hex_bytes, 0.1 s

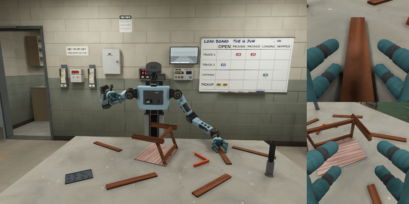R -290 251 1442, 62 34 -70, -75 0 -66, 46, tips 19 -31 131, 19 31 131, -19 31 131, -19 -31 131. L 515 598 1285, -6 24 -97, -100 1 7, 46, tips 19 31 131, 19 -31 131, -19 -31 131, -19 31 131. Base. Camera 625, 0 18 98, 100 0 0

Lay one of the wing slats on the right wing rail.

8008008008008008009738008008008008008008008008008008008007EF7FE803800800800963800800800800800800800800800800800800800800800
